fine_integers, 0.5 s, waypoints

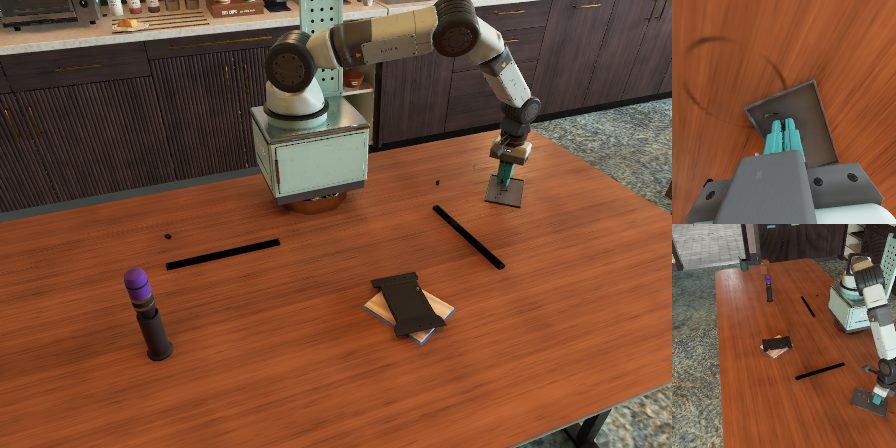R 151 528 779, 0 0 -100, 81 59 0, 6. Camera 1099 -329 1505, -76 28 -59, 35 94 -1
15112,52846,77893,14227,27971,-12,604

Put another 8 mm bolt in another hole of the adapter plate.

15124,52862,77551,14243,27969,-8,2104
